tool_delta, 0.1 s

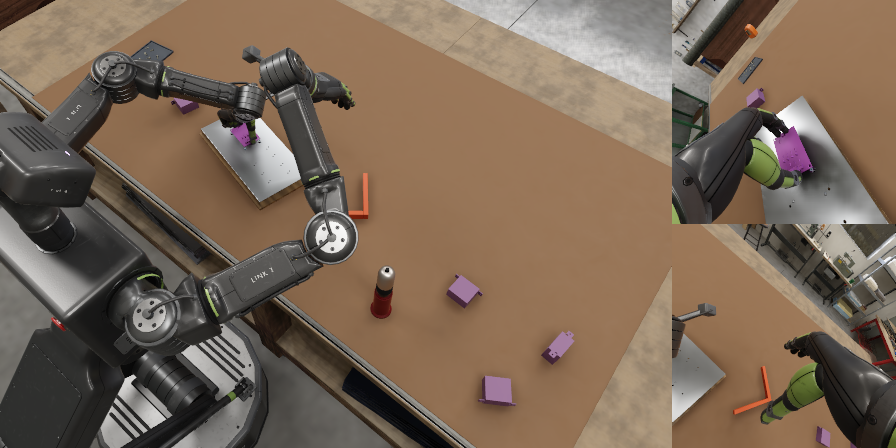R -39 808 796, 0 100 0, 64 0 77, 96, tips 15 -12 123, 21 106 124, 4 106 125, -13 107 122, -28 104 102. L -252 1054 983, -1 100 0, 60 0 -80, 63, tips 15 -7 125, 24 -85 126, 6 -87 125, -10 -43 57, -22 -41 51. Base. Camera 1863, 0 84 54, 100 0 0

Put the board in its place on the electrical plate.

R500500500500500500500 L499500502500500500485t501492500i500501500m500506499r500500500l501500501 B500500500
